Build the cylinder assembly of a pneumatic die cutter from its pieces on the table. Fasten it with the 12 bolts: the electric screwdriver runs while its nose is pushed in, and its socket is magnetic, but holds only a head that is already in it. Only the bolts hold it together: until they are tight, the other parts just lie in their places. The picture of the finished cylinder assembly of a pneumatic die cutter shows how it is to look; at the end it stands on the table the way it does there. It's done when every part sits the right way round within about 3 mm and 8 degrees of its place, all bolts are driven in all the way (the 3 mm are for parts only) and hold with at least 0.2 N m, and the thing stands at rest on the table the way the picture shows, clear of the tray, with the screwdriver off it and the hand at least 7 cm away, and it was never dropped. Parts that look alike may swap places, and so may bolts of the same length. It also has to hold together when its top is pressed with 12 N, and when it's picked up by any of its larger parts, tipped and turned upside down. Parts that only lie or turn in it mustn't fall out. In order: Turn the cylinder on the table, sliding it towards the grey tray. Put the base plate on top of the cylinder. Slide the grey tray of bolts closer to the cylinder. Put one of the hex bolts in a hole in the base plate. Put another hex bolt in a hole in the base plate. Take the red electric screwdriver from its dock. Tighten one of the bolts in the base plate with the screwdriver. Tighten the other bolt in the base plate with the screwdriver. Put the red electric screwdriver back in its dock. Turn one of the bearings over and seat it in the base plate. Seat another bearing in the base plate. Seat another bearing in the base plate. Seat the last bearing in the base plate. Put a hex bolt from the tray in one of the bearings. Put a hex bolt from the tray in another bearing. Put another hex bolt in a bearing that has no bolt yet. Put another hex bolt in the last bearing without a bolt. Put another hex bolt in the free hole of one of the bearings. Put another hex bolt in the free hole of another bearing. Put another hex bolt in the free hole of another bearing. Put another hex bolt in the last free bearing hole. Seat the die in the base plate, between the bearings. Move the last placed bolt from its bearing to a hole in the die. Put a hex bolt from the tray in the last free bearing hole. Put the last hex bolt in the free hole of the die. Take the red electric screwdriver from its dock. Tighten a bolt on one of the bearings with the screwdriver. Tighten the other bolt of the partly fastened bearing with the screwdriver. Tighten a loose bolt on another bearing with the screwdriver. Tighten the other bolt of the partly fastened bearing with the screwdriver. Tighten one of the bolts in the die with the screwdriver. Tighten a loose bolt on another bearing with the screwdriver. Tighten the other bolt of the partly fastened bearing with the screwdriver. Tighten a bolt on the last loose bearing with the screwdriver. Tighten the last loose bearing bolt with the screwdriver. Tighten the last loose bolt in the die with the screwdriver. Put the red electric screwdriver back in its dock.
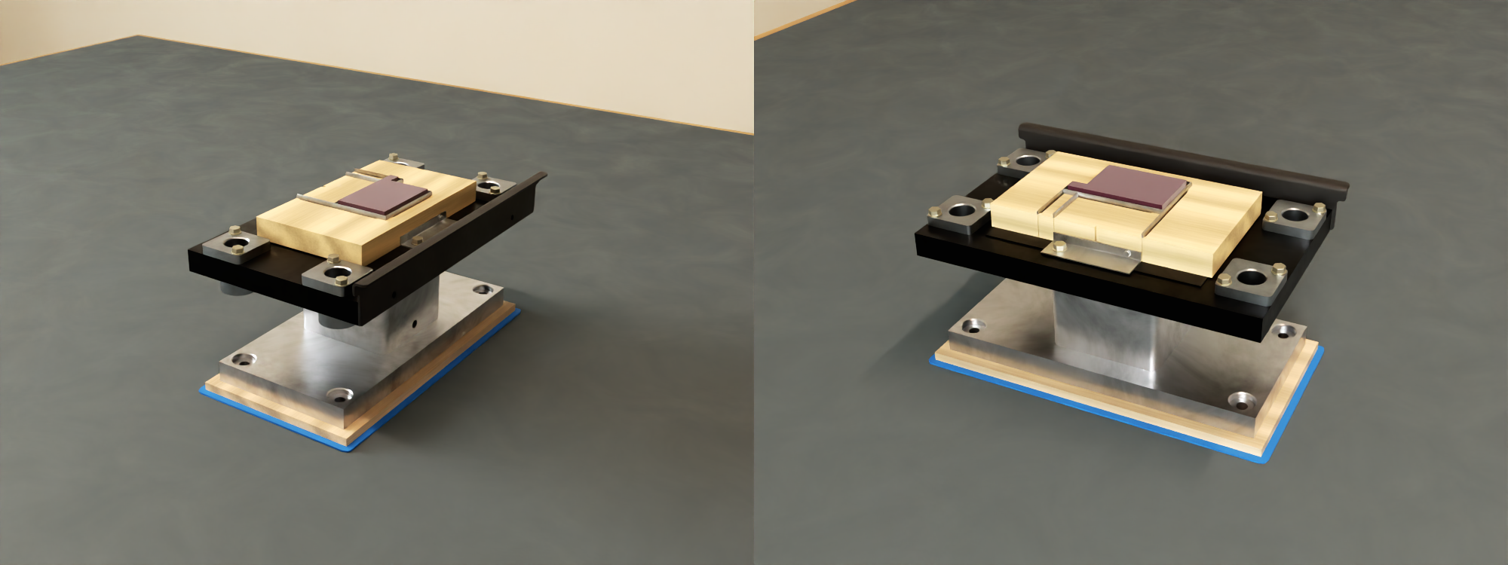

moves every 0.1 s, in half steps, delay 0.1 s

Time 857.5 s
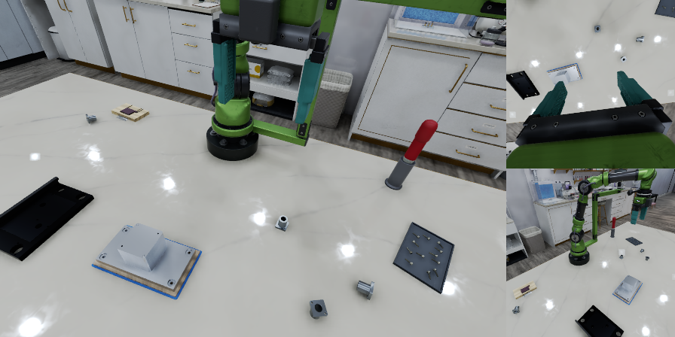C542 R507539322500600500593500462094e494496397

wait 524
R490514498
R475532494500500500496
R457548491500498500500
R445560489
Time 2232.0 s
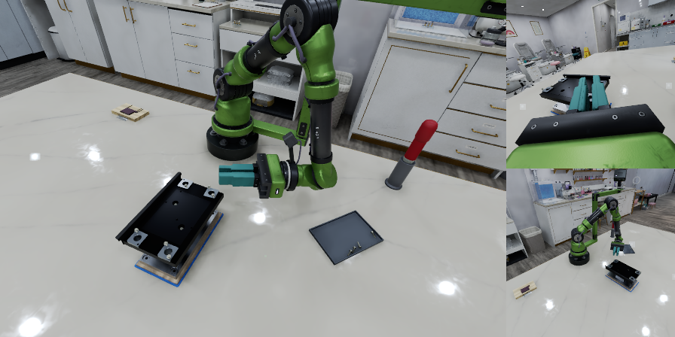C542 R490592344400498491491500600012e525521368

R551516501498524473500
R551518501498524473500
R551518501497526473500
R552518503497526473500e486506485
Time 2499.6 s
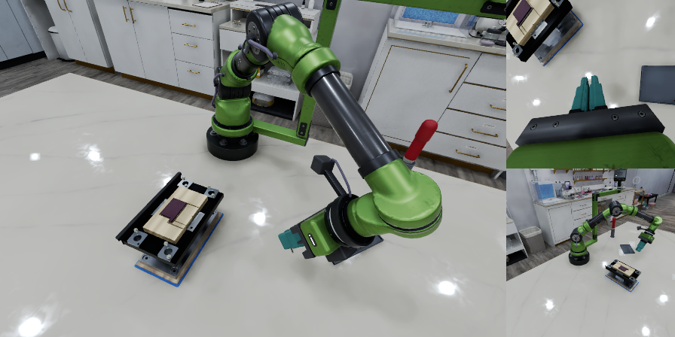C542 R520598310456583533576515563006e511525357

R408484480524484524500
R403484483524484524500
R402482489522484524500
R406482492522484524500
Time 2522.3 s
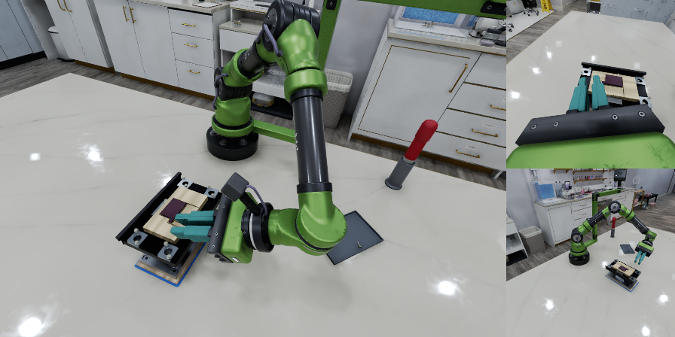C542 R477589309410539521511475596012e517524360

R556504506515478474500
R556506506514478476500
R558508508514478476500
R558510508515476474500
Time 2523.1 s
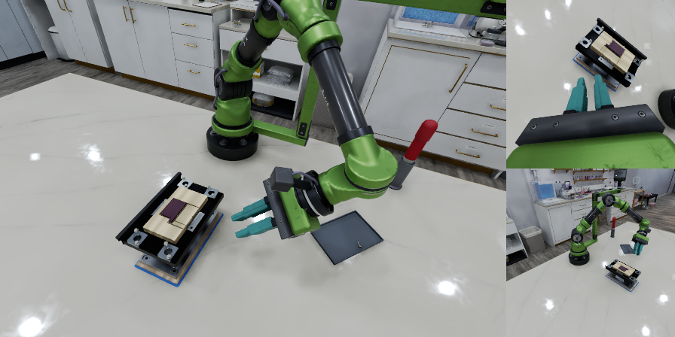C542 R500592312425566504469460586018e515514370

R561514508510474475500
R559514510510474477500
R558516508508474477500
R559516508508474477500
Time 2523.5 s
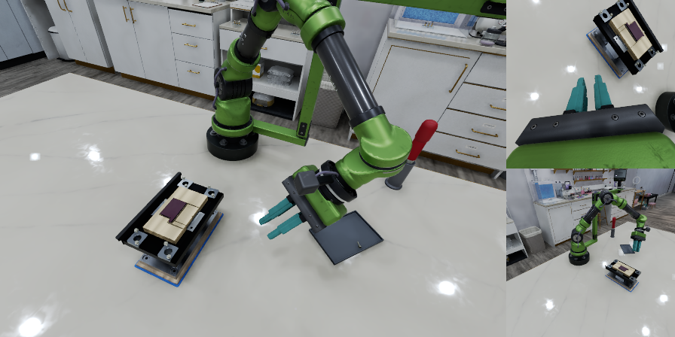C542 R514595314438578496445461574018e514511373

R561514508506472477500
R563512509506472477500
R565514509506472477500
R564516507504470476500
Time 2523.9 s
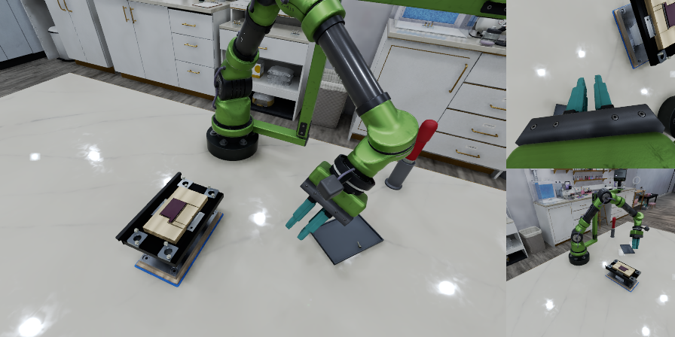C542 R529599316456589488423470556018e512509376

R564514507504470478500
R563516509504472478500
R561520508502472478500
R559524508502470478500
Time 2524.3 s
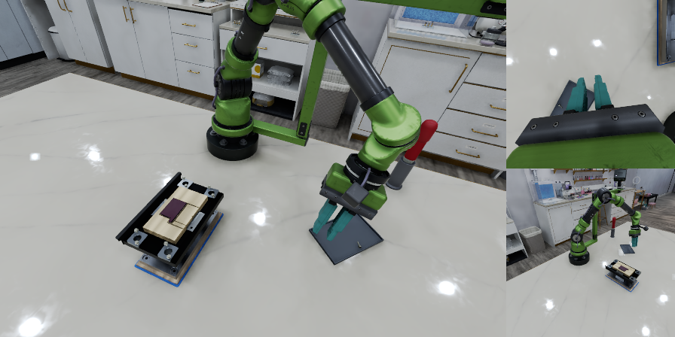C542 R541602318473595483410481539018e511508376

R563526511500470478500
R567526511500470478500
R567528510500470478500
R563534509499472480500
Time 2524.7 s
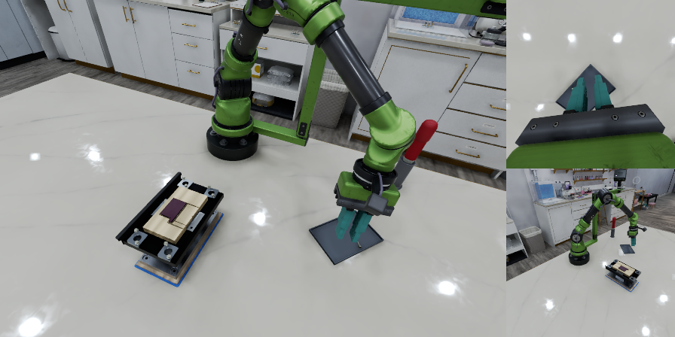C542 R557608320495598480401498515018e510509374

R552538507499476482500
R535540506498484487500
R517534505499492494500
R508524503
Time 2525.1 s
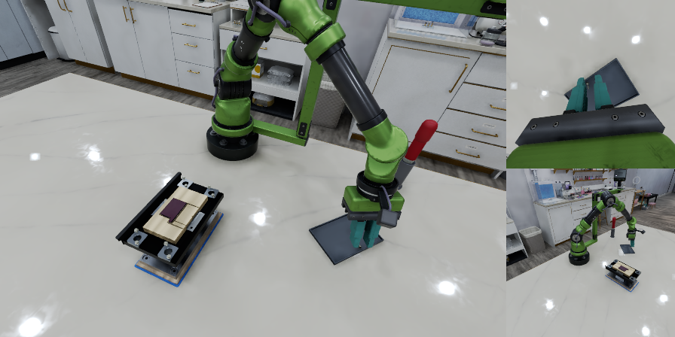C542 R566615321509597479400509501018e511513370

R502514500
R504508499
hold
R502502500
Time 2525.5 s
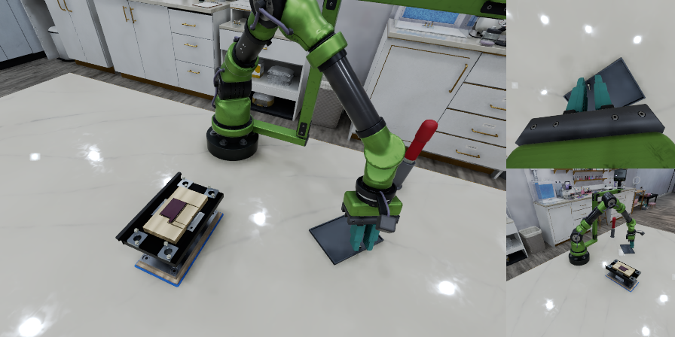C542 R568619322510597480400510499018e512514368

hold
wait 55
R502504498500498500493
R507512497
R509518497500498498500
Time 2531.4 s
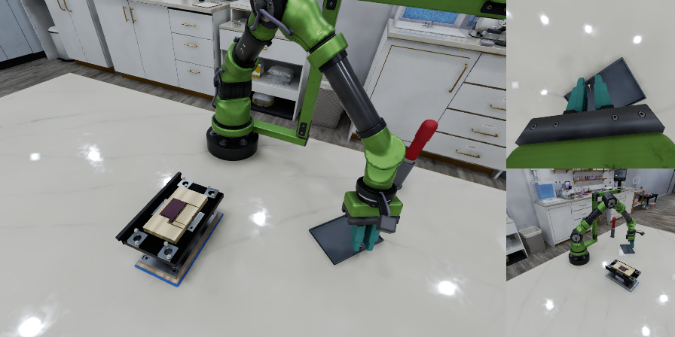C542 R568620322510597479400510499018e512515368

R507516497
R503512496
R502508498
hold
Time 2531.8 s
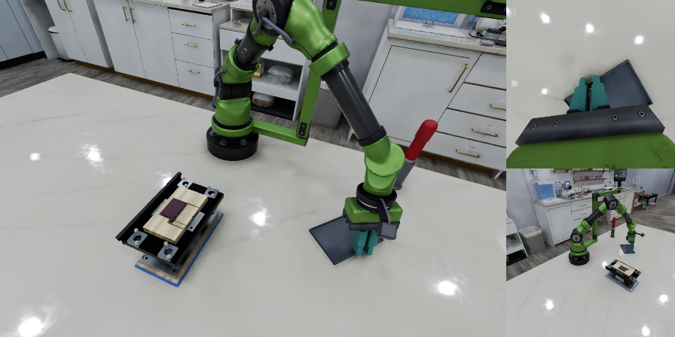C542 R569623321511597480401511498011e514517366

R502502500
R502502500500500500489
hold
hold
hold
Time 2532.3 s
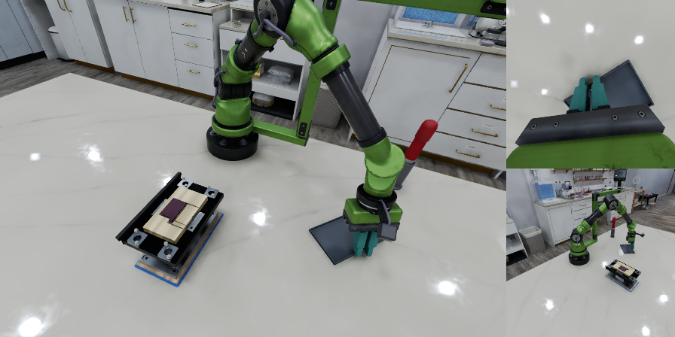C542 R569623321510597480401510498007e514517366

hold
R502502500
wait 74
R497486504
R492464509500500502500
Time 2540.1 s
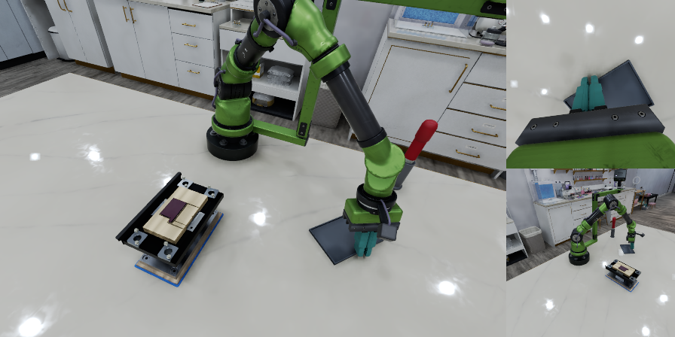C542 R570623321511597480401510498005e514517366

R476456508500508510500
R457462505501516520500
R445472499502520527500
R444482496501522529500
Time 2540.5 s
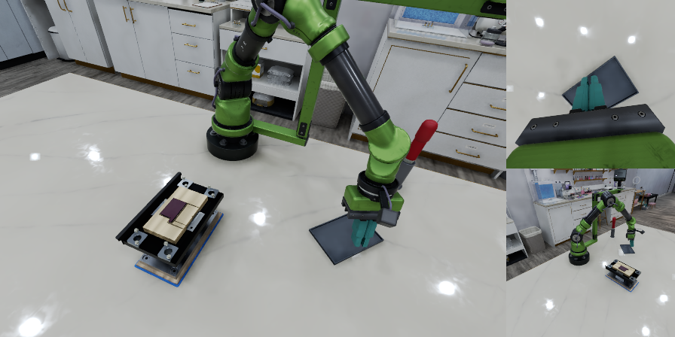C542 R564615322502598479400503504005e513512371

R444488496501524531500
R443490498499524530500
R442490496497522528500
R442490494495522528500
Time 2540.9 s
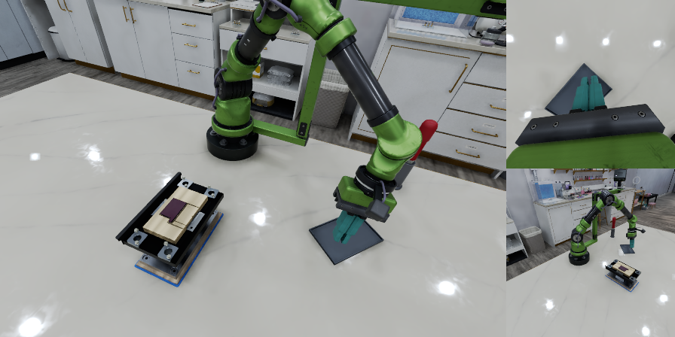C542 R552612322477596481404481521005e516512373

R444490494495524528500
R446488497495524528500
R447486499493522527500e508510491
R449484499491522529500
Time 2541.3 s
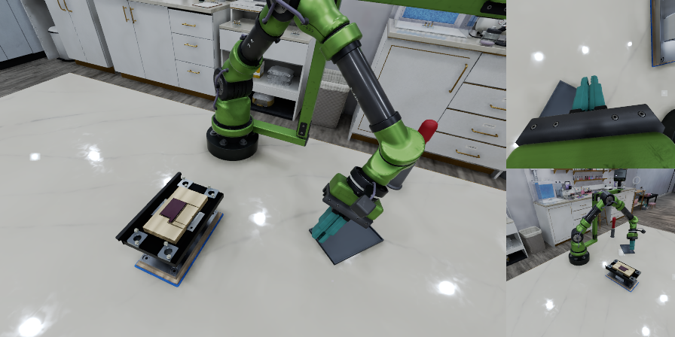C542 R540610321456588484415464538005e519513373

R448484497489524529500e508512489
R448484497489522527500
R447488499489522527500e506514489
R449490499487522526500
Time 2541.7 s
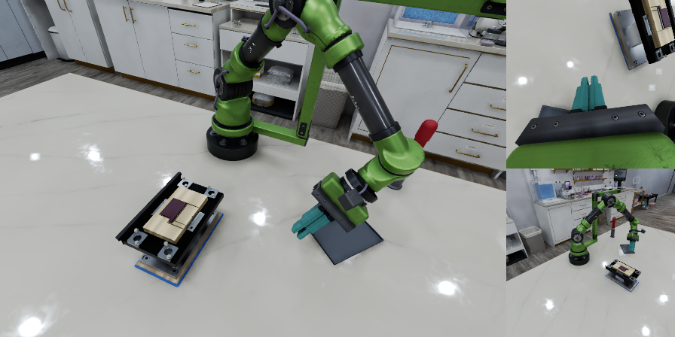C542 R528606320436576487432451554005e521516371

R449490499485520526500e503516482
R451490500485520526500
R452488498485520526500
R452486496483520526500e508518487
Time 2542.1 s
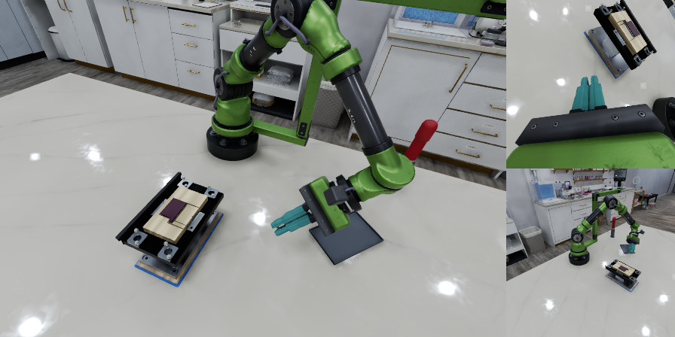C542 R519604320423563491449447567005e522519368

R452484494481520525500e499518482
R452482496481518525500
R454482496481518525500
R454484498480518525500
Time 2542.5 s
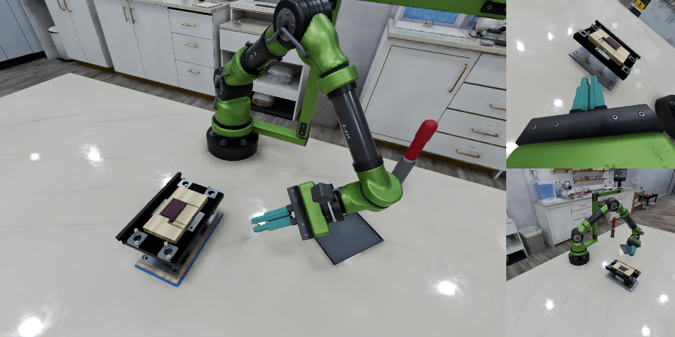C542 R507600319410544497473449582005e523522365

R454484496480516525500
R454484496480516525500
R454486498478516525500
R455486500476514522500
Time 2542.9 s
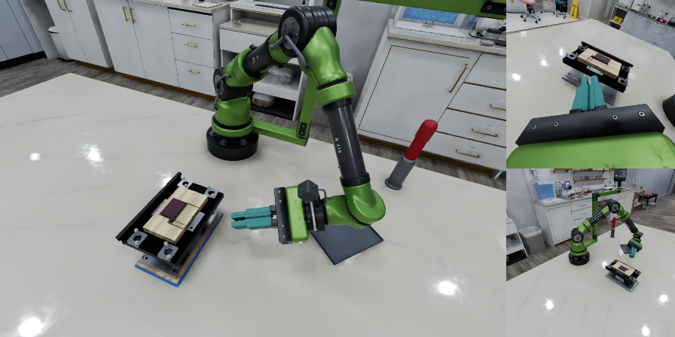C542 R498597319404528503490458590005e525526363

R455484500476514522500
R457484501476514524500
R458486499476512524500
R458486499476510522500
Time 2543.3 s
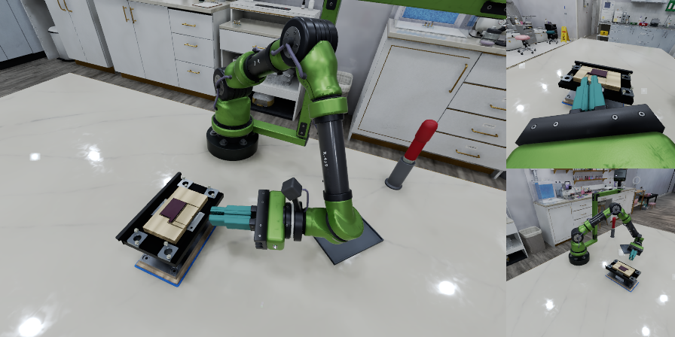C542 R487593319401510512509477597005e526530361

R462494499478510521500e491520480
R467504501483510517500
R480516501490506510500
R492520499495502503500
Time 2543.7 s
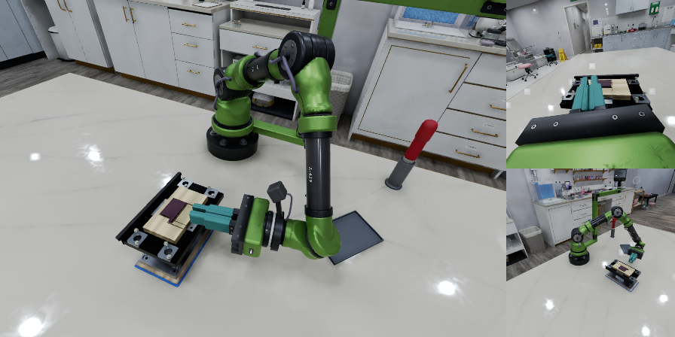C542 R478592318402497519519496598005e525535357

R500518500
R502512500
R500506500
hold
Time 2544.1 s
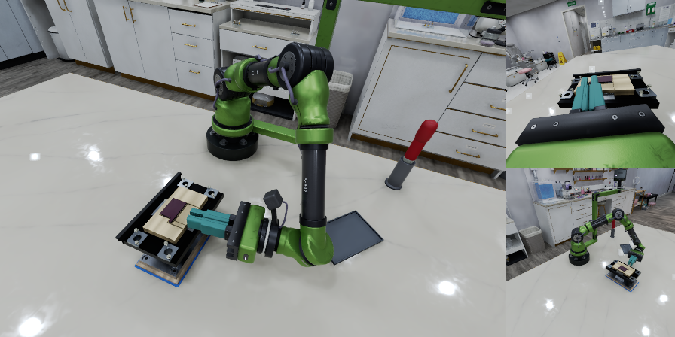C542 R477596318402496520520498598005e525538355

R500502502
hold
hold
hold
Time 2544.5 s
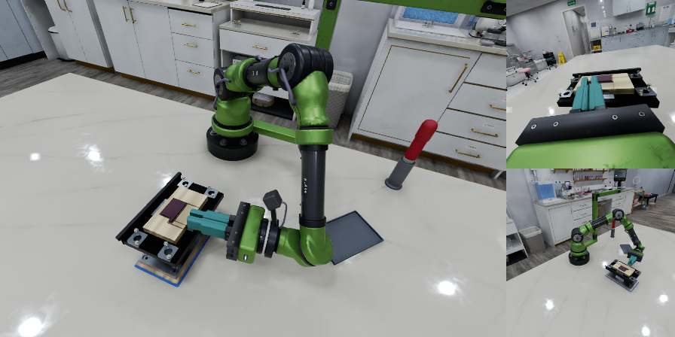C542 R477596319402496520520498598005e525538355

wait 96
R500502500
hold
R500502500
R500504500
R500506500
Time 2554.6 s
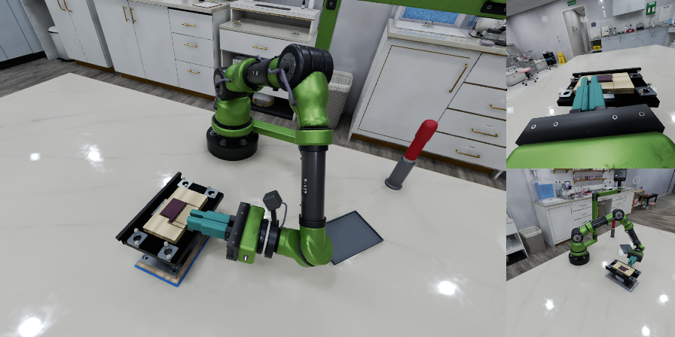C542 R477597319402496520520498598005e525538355

R500506500
R500504500
R500504500
R500506500
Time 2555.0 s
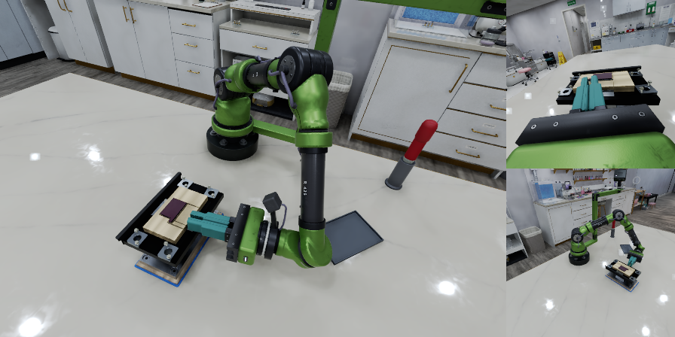C542 R477598319402496520520498598005e525539355

hold
R500504500
R500504500
hold
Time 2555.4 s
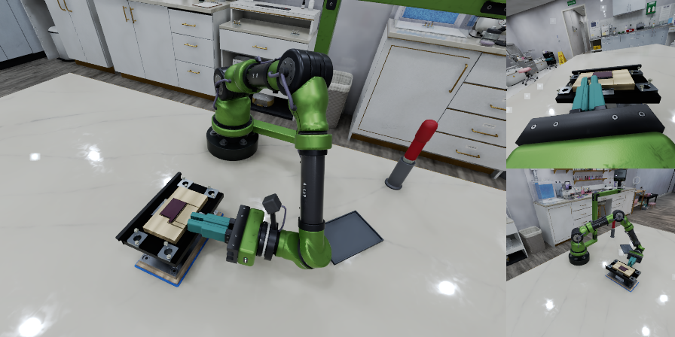C542 R477599319402496520520498598005e525540354

hold
hold
hold
hold
hold
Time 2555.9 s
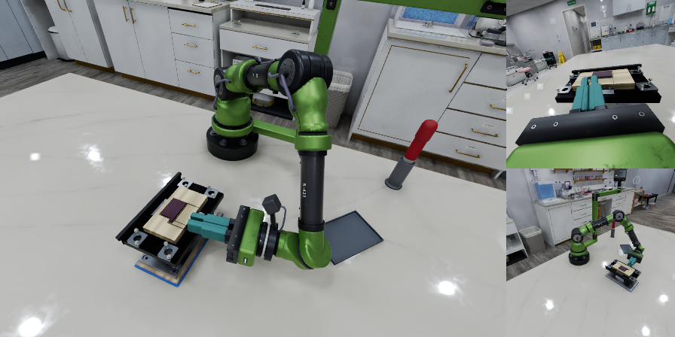C542 R477599319402496520520498598005e525540354

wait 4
R498502498
hold
R502502498
R502502500
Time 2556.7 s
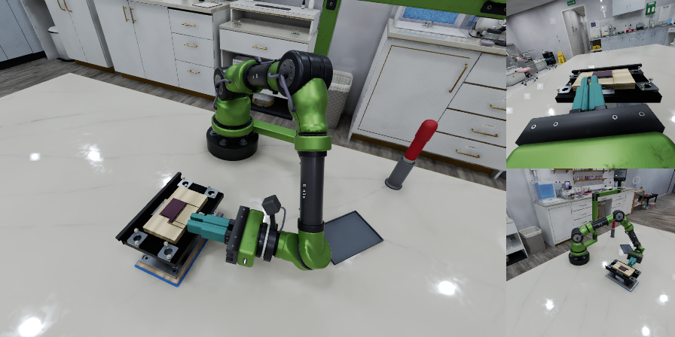C542 R477599318402496520520498598005e525540354

hold
R502502502
hold
R499502504
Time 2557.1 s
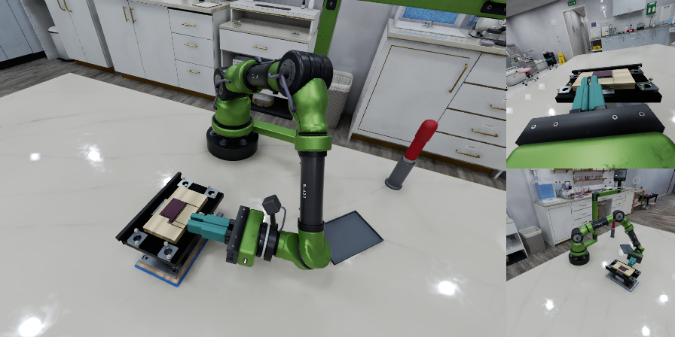C542 R477599319402496519520498598005e525540354

hold
R498502502
hold
R498502500
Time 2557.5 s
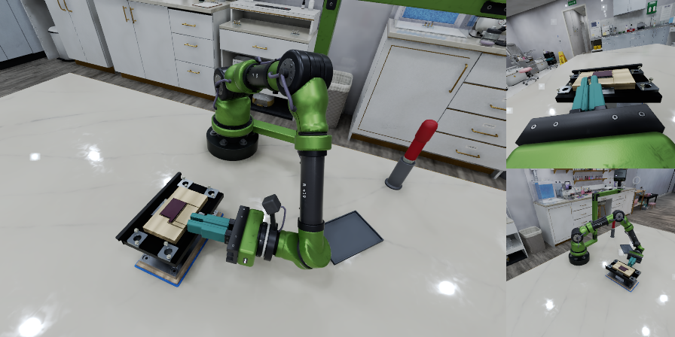C542 R477599319402496519520498598005e525540354

hold
R500502500
hold
R500500502500510500500
R500500502500522500500
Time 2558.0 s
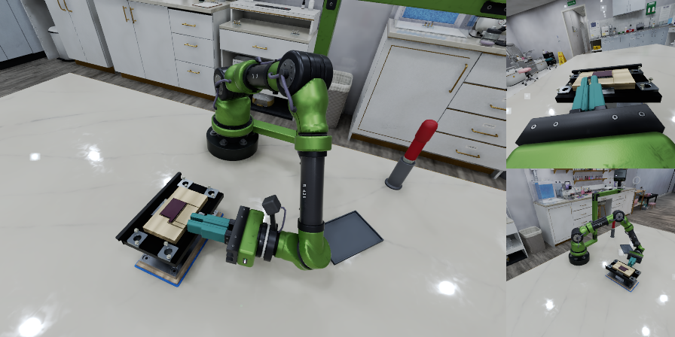C542 R477599319402496520520498598005e525540354

R500502502500530500500
R500502500500532500500
R500502500500522500500
R500502500500508500500
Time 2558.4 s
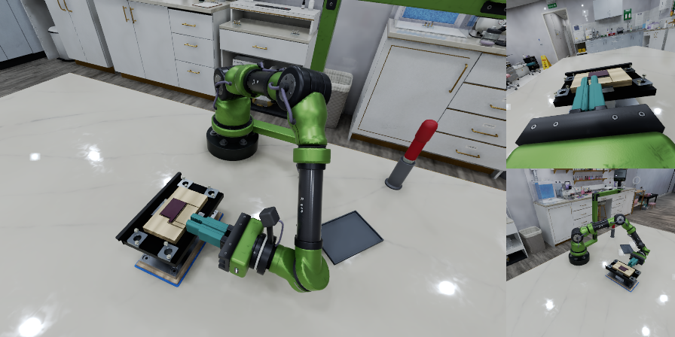C542 R477599319407496536537498593005e526547351

hold
hold
Re545520520
hold
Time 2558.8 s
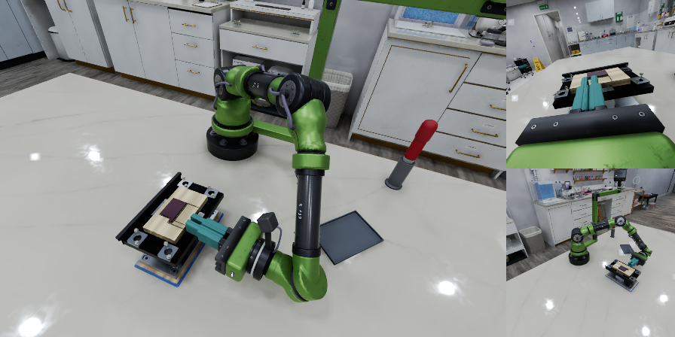C542 R477599319410495543543498590005e526549351

hold
hold
R500502500500500500514
R500502500500500500507
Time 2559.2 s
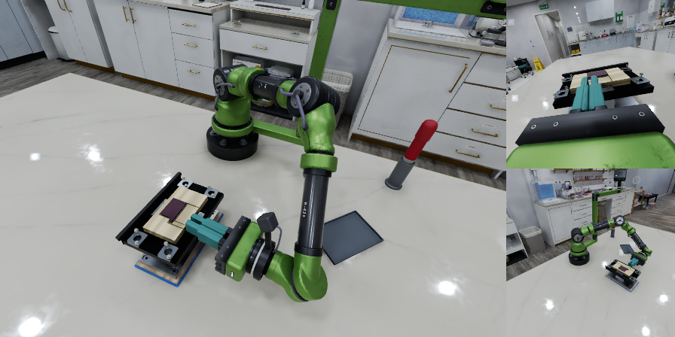C542 R477599319410495543543498590005e532551353

hold
hold
hold
hold
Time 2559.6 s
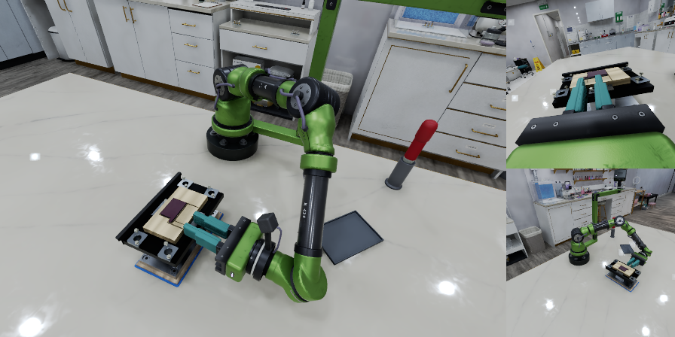C542 R477599319410495543543498590016e532552353

hold
hold
hold
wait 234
R507484497e496486501
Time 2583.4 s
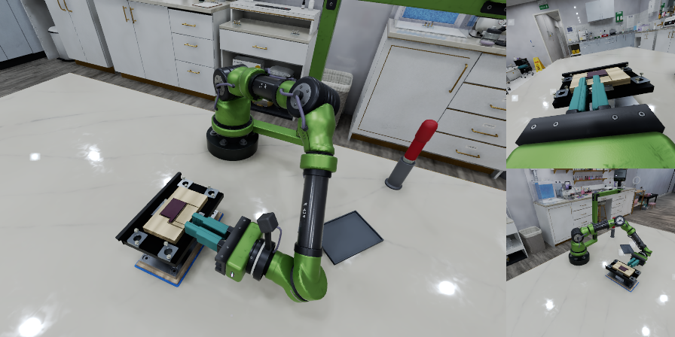C542 R477599319410495543543498590012e532552353

R517464493
R537458498490498496500e500460514
R556464506479494492500e493442519
R567476513471492489500e490438523
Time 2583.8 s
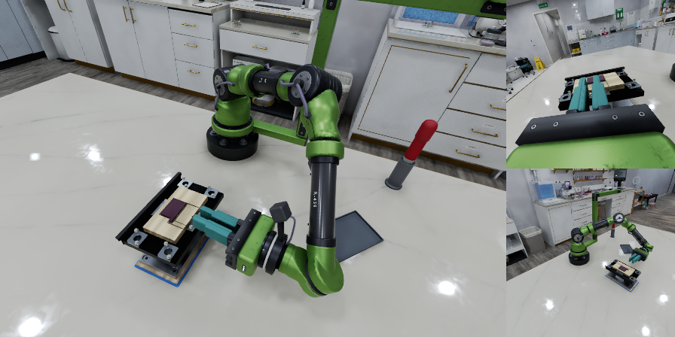C542 R483592318409500542542502591012e531547355

R570488518468494486540
R572496520466496484540e492454523
R572500520466496484540e483458515
R570500520466498484540
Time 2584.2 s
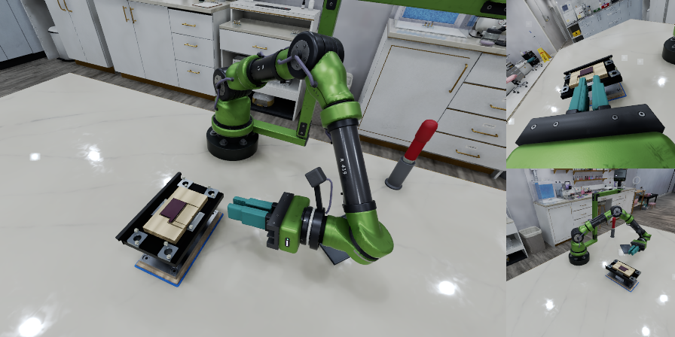C542 R499590322408519535538520590014e530534360

R572500520466502484540
R572500520468504484534e495476515
R570500520469506482500
R568498520469508480500
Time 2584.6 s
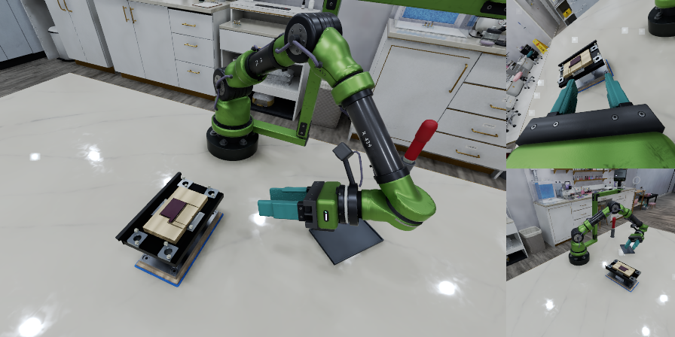C542 R514590327412538529543537583052e528528364

R568494518469510480500e486480508
R568494518471512481500
R568496518473514479500
R568498518473514479500
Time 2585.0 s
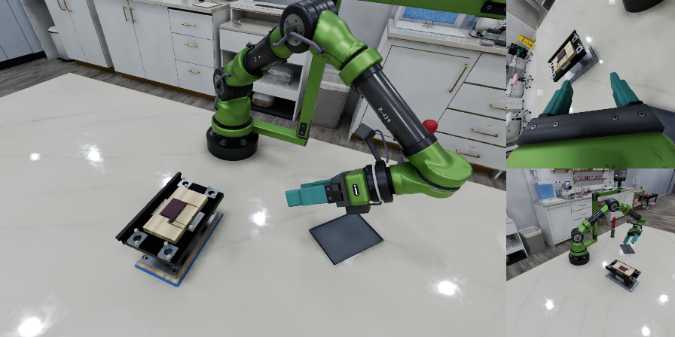C542 R529589331421556524555547569070e526523366

R568498520473516479500
R567498522475520480500e491492503
R569494522477522480500
R567494522477522478500
